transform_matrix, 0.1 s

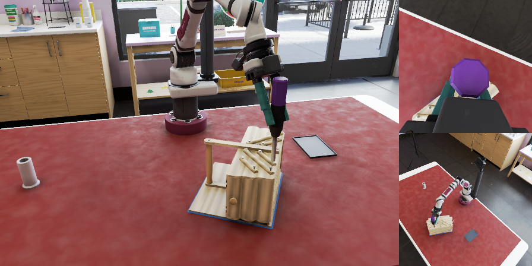R 570 135 268, 46 16 -87, 33 -94 0, 31. Camera 1202 -152 570, -88 15 -45, 18 98 -2
matrix: 0.823 0.329 0.464 0.570 0.287 -0.944 0.161 0.135 0.491 0.001 -0.871 0.268; gripper: 0.031

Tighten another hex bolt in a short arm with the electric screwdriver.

matrix: 0.825 0.328 0.461 0.570 0.287 -0.945 0.158 0.135 0.488 0.002 -0.873 0.264; gripper: 0.000
